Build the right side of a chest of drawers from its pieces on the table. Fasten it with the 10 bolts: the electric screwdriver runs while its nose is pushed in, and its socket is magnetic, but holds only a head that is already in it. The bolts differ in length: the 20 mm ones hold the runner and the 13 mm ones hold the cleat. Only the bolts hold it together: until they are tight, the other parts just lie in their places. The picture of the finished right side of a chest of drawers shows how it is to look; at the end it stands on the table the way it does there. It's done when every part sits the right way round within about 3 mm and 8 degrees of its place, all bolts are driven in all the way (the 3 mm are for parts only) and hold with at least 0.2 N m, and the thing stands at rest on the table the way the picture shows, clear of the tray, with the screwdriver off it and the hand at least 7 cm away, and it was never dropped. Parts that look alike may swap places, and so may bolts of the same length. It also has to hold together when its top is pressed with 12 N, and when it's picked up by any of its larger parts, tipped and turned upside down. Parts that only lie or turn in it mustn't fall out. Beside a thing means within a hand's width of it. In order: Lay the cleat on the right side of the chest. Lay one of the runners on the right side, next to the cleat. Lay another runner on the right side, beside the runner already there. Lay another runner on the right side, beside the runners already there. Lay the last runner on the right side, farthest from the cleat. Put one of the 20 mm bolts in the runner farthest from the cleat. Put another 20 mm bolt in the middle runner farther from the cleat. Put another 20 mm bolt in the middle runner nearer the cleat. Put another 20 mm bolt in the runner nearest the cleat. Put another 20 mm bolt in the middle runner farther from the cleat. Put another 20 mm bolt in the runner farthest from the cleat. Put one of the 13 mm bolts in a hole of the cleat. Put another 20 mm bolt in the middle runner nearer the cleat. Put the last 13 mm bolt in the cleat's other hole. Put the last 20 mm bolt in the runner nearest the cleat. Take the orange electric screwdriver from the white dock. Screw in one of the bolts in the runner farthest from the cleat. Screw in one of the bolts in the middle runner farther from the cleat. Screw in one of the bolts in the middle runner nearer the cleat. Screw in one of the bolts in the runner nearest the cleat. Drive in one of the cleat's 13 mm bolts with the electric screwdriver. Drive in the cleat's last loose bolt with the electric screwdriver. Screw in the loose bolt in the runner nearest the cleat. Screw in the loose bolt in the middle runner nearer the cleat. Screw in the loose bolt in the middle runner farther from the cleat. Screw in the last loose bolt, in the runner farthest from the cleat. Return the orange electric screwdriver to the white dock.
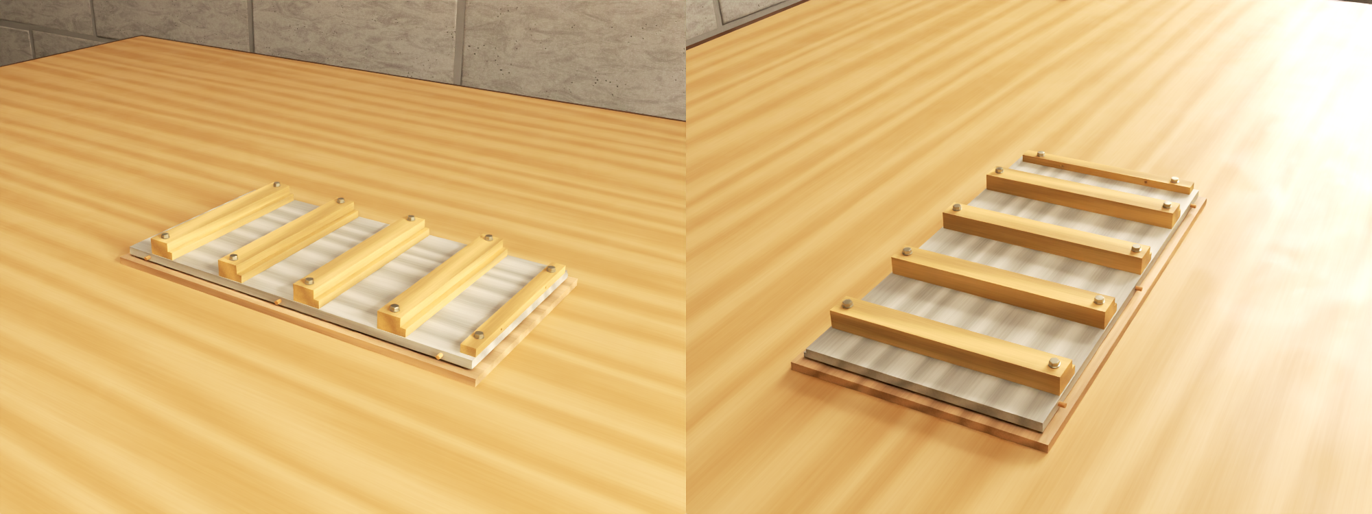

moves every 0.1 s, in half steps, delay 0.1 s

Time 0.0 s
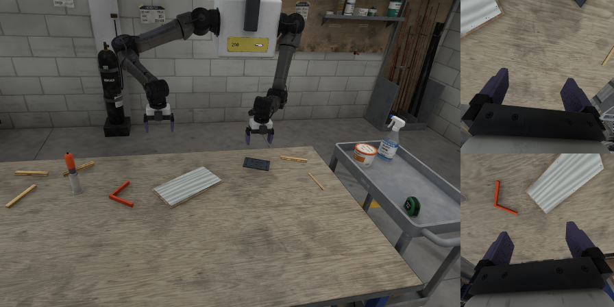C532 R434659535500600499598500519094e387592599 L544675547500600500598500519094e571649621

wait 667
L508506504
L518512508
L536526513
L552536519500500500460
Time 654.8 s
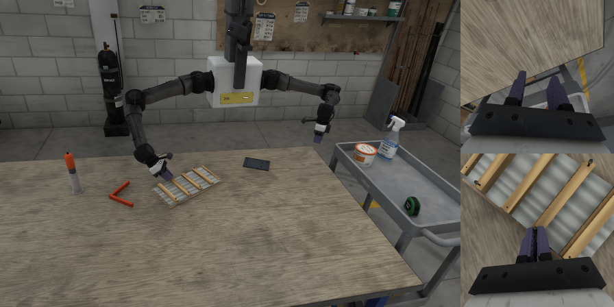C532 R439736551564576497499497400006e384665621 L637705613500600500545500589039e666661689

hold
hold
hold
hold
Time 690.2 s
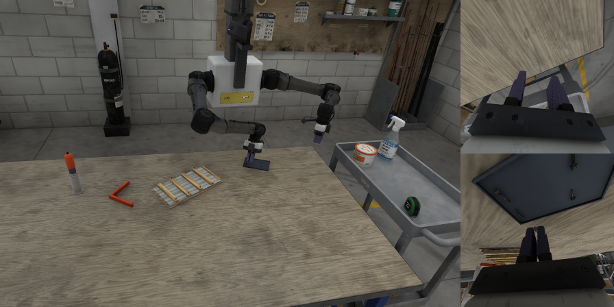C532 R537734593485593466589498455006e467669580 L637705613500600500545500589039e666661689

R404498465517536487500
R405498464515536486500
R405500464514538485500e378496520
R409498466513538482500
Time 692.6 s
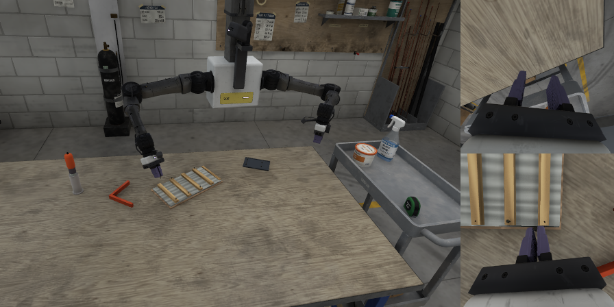C532 R424731544539582458436492424006e378660632 L637705613500600500545500589039e666661689

R497512493
hold
hold
hold
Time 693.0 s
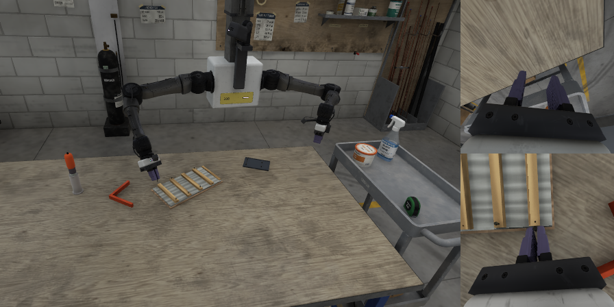C532 R424733543539582457434492425006e378660631 L637705613500600500545500589039e666661689

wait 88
R503502499
R506504494
R511504490e507500485
R513504487
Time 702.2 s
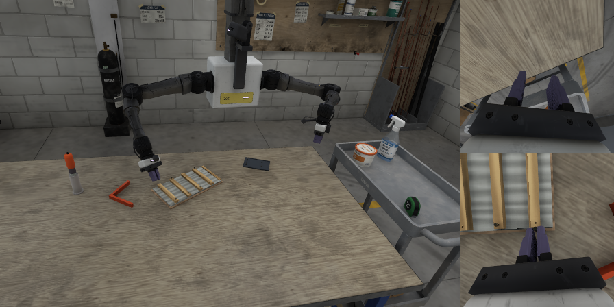C532 R425733542539582457434492425006e379661629 L637705613500600500545500589039e666662689

R510504487
R506504494
R504502498
R502504501
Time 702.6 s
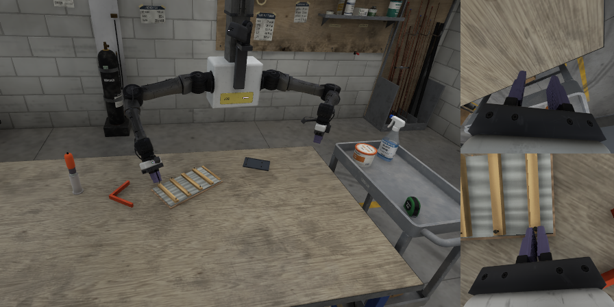C532 R426734540539582457434492425006e380661628 L637705613500600500545500589039e666662689

R500506500
hold
R501504498
hold
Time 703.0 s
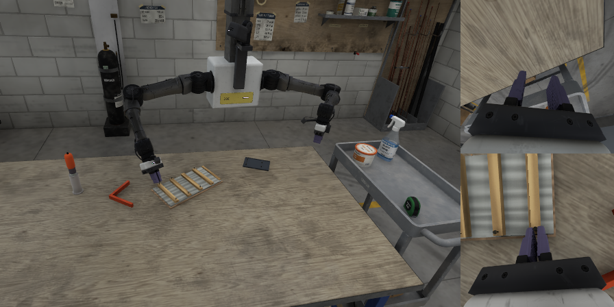C532 R426735540539581457434492425006e380661627 L637705613500600500545500589039e666662689

R503502499
R504502498
hold
R501502498
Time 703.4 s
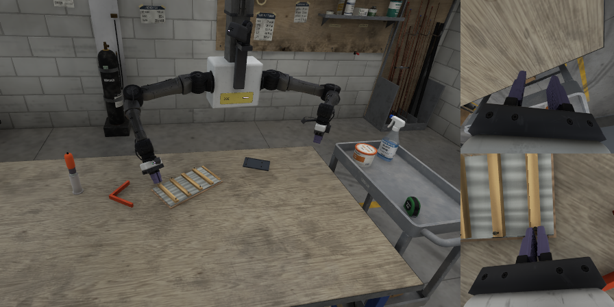C532 R427735540539582457434492425006e380661627 L637705613500600500545500589039e666662689

R501502498498500496500
R502502501492500490500
R500502500488500488500
R500502500
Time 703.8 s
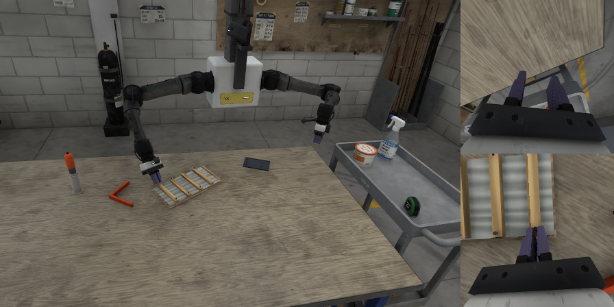C532 R427735540543577453434492426006e380662628 L637705613500600500545500589039e666662689

hold
hold
hold
hold
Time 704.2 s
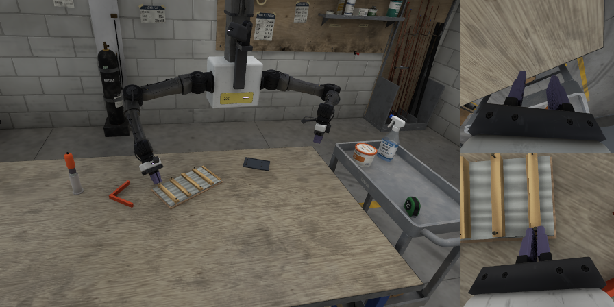C532 R427735540543577453434492426006e380662628 L637705613500600500545500589039e666662689

hold
hold
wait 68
R500500500498500499500
R500500500497500498500
